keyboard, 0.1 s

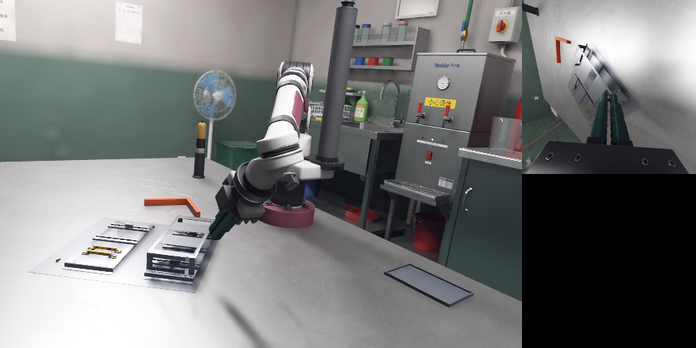R -56 275 701, -38 75 54, 39 66 -64, 4. Camera 376, 2 22 98, 100 -10 0

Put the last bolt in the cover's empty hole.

> a3 r1 s1 k4 e7 j2 x4
